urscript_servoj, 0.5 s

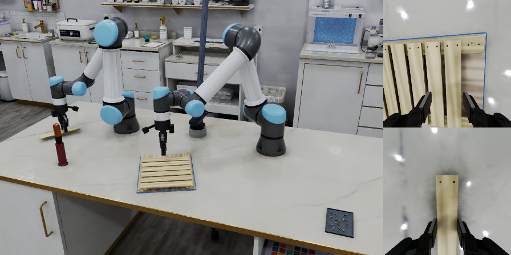R joints -83 -3 145 142 90 -49, 232 -724 39, 0 0 -100, 57 82 0, 36. L joints 46 19 112 133 98 158, 364 -43 79, 12 6 -99, -92 -37 -14, 56. Camera 1807 641 905, -85 -32 -41, -34 94 -2
servoj([-1.4500, -0.0494, 2.5239, 2.4755, 1.5697, -0.8487]) # right
rq_move(148) # right
servoj([0.8069, 0.3252, 1.9491, 2.3170, 1.7085, 2.7624]) # left
rq_move(86) # left

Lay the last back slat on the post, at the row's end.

servoj([-1.3581, -0.2820, 2.5587, 2.2922, 1.5688, -0.9810]) # right
rq_move(165) # right
servoj([0.6077, 0.1864, 2.1302, 2.3495, 1.6915, 2.3167]) # left
rq_move(104) # left
